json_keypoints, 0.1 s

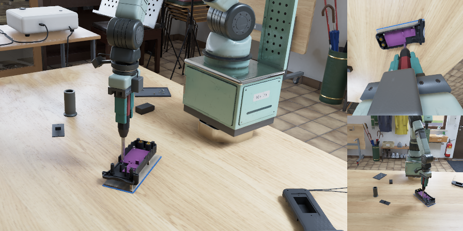R 435 28 930, 0 0 -100, 85 53 0, 30. Camera 1019 914 1405, -59 -70 -40, -78 63 6
{"arm": {"points": [434.8, 28.0, 1049.7, 413.7, 14.6, 929.7, 455.9, 40.7, 929.6]}}

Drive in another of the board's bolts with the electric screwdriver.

{"arm": {"points": [434.8, 27.8, 1046.9, 426.2, 22.3, 926.9, 443.4, 32.9, 926.9]}}
